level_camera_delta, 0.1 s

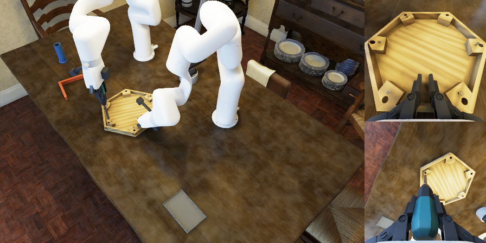R -336 843 869, 0 100 -1, 21 1 98, 33. L -183 1049 888, -54 67 51, 69 0 72, 13. Camera 1084, 0 77 64, 100 0 0

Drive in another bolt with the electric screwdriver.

R506498498500500500487 L501506500499500499499
